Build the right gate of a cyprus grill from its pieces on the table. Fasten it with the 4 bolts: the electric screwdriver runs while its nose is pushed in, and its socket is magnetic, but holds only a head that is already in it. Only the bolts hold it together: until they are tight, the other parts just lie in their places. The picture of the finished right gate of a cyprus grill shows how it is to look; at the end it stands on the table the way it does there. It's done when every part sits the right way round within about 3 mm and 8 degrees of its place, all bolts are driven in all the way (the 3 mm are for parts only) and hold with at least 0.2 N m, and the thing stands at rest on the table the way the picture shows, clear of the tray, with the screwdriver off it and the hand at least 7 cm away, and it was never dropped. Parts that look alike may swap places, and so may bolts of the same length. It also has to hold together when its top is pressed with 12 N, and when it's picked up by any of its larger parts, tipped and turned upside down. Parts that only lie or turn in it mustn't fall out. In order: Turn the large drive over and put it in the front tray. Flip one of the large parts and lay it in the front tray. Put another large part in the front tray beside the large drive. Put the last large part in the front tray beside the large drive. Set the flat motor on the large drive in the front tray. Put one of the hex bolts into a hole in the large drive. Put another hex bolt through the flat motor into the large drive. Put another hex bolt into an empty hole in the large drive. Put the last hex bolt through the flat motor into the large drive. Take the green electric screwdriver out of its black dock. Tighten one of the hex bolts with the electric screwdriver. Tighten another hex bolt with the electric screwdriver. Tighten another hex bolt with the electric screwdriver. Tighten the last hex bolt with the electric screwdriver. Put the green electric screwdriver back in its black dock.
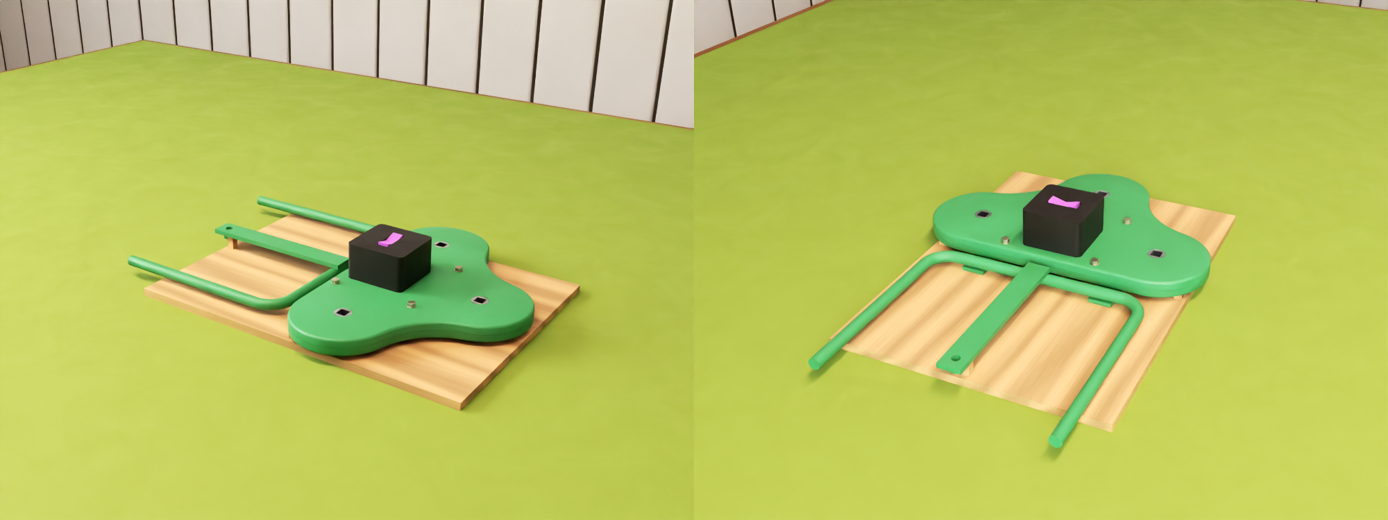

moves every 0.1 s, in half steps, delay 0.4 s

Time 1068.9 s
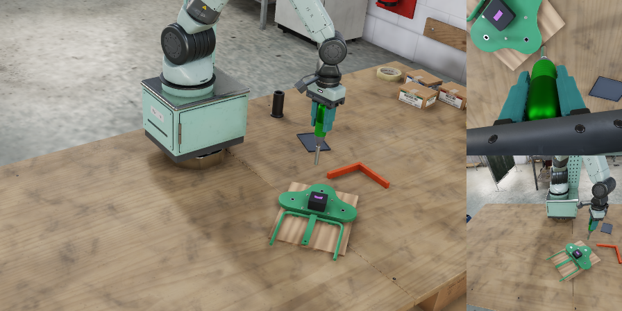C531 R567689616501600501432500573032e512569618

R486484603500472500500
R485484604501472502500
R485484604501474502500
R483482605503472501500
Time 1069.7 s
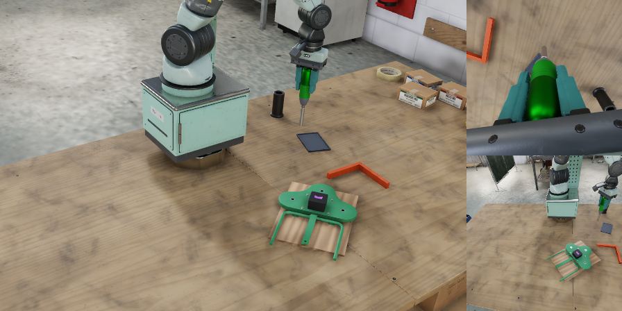C531 R560682660500600501409500540032e509562637

R483482609500472500500
R485480604503472501500
R486482603503472501500
R486484605500472500500
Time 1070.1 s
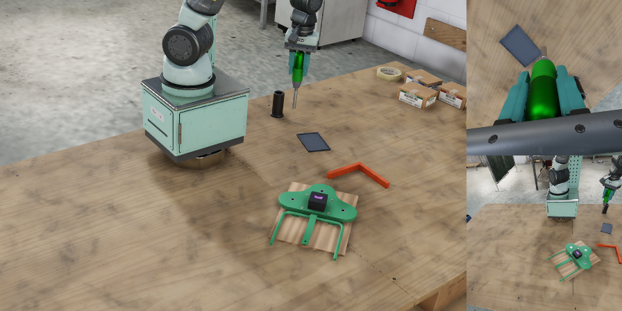C531 R556678683500600501402500521032e510562645

R483492605500474500500
R484514599502474499500
R487540583502474499500
R489552560500480500500
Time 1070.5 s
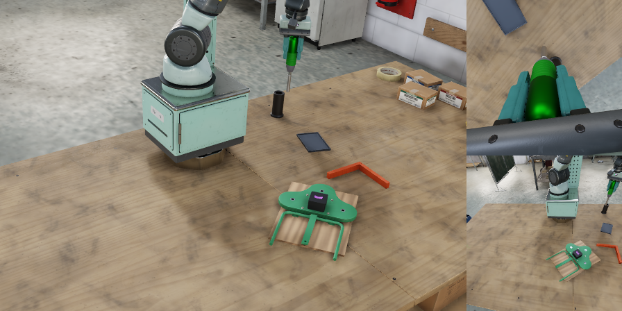C531 R553675705500600502400500500032e514563652

R492550539500488500500
R496548519500494500500
R498548508
R498548504
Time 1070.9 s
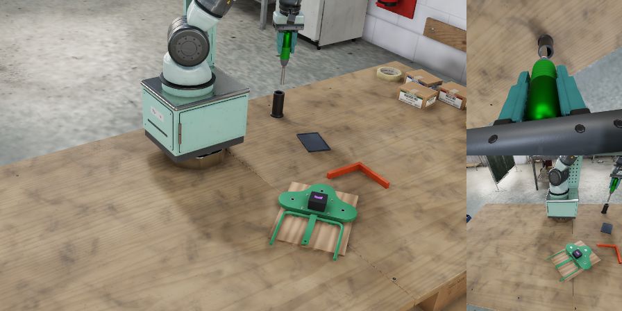C531 R549680724500600502402500481032e523569663

R498548501
R500552500
R500554500
R500548500
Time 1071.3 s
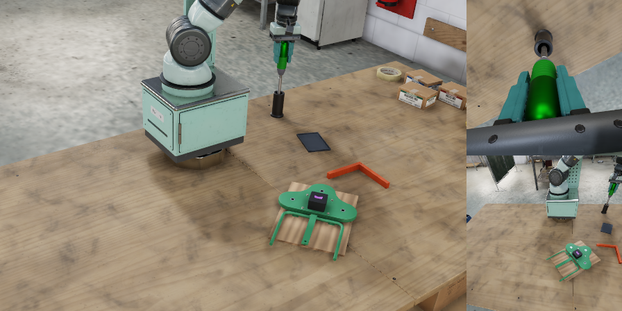C531 R549690728500600501403500477032e529576670

R500534500
R501526502
R500522500
R500518500
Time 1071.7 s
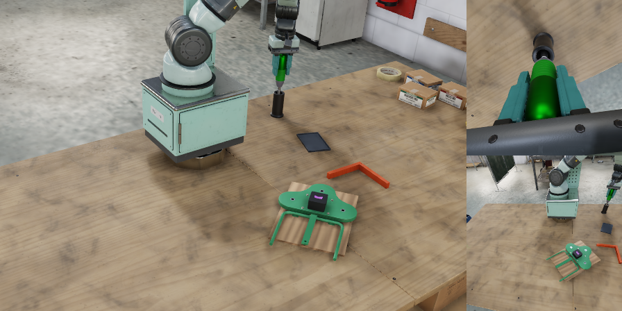C531 R548702728500600501403500478032e534581675

R500516500
R500510500
R498504501
hold
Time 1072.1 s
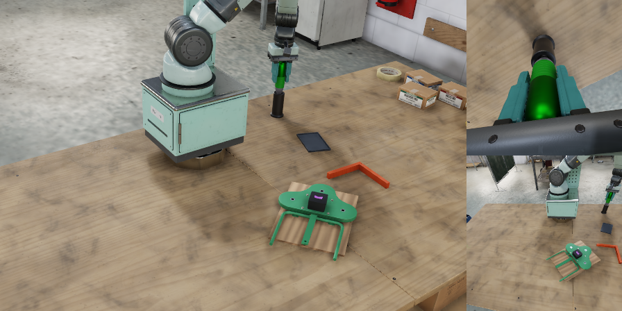C531 R548708729500600501403500478032e536585678

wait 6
R498504501501500502520
hold
hold
R500504500
hold
R500488500
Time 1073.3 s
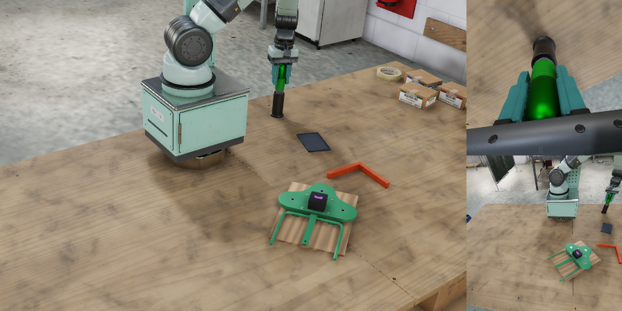C531 R549709728500600501403500478032e537586679

R500470500
R502446499
R501426497
R502416499
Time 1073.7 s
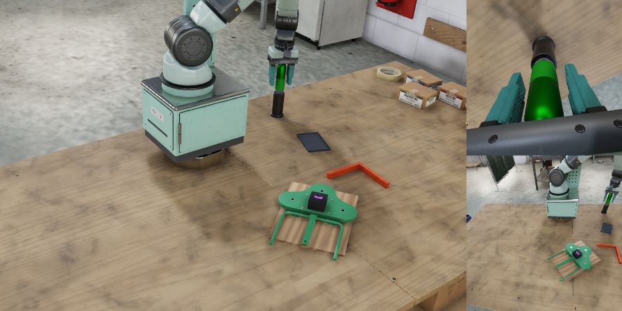C531 R549710728499600501403500478052e537587679

R501418502
R499434503
R498452501500500500500
R500470500
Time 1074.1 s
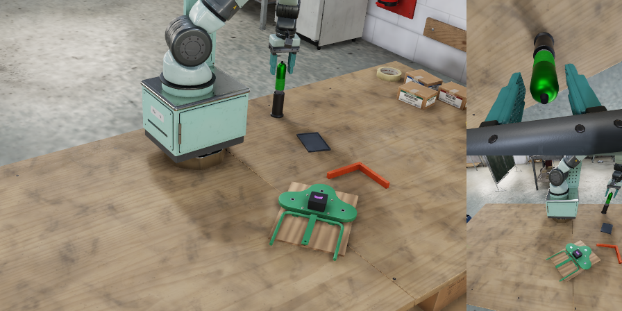C531 R549697728500600501403500478052e534581674

hold
hold
hold
hold
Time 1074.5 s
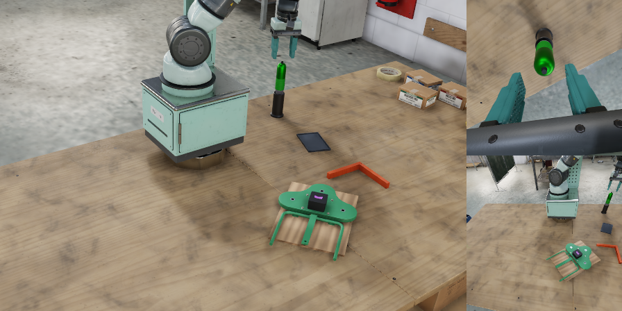C531 R549684728500600502403500478052e528574668

hold
hold
hold
hold
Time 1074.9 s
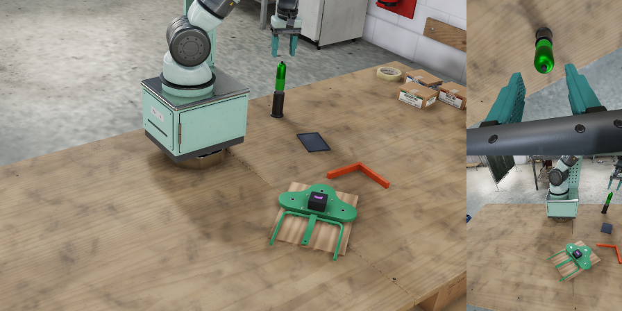C531 R549684729500600502403500478052e527574668

hold
hold
hold
hold
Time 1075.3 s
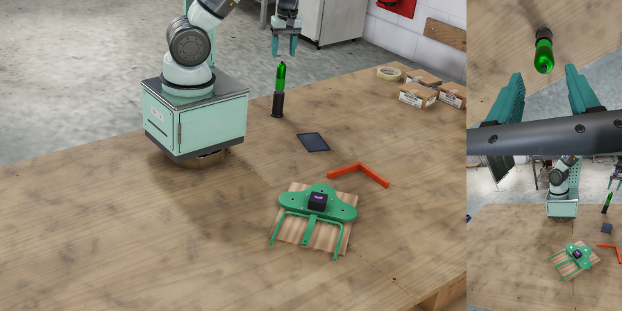C531 R549684729500600501403500478052e527574668

done
